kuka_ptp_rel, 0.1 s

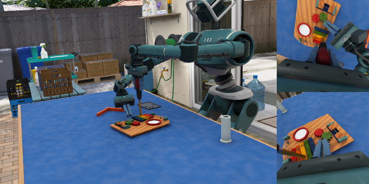R joints 70 20 -91 52 -42 49 -82, 594 -7 56, 7 81 -58, 100 -9 0, 5. L joints 92 4 -88 66 -89 93 82, 518 -23 189, 0 -1 -100, 34 -94 0, 34. Torso joints 353. Base. Camera 1083 1354 520, -37 -90 -23, -92 39 -7

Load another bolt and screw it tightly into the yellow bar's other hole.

R: PTP_REL {A1 -0.34, A2 -0.69, A3 0.18, A4 -1.30, A5 0.10, A6 0.42, A7 -0.67}
R: GRIP(7.7)
L: GRIP(0.3)
